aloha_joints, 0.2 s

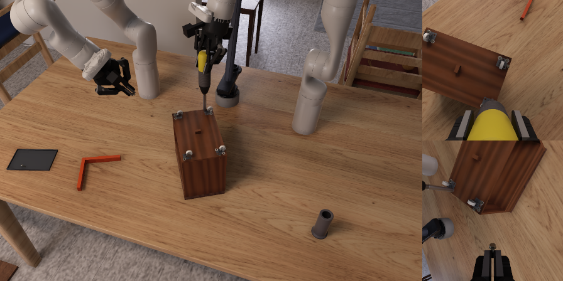R joints -26 33 -48 79 -7 90 38, 431 -184 327, -36 42 -83, 74 -42 -53, 2. L joints 11 1 -47 97 7 65 159, 297 5 370, 23 -20 -95, -63 -77 1, 37. Camera 1150 309 967, -67 -22 -71, -32 95 1
[0.193, 0.026, -0.827, 1.692, 0.128, 1.133, 2.773, 0.43, -0.460, 0.571, -0.844, 1.381, -0.125, 1.577, 0.671, 0.02]

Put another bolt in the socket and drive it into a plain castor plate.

[0.194, 0.030, -0.827, 1.699, 0.130, 1.127, 2.771, 0.30, -0.455, 0.610, -0.950, 1.443, -0.130, 1.485, 0.845, 0.00]
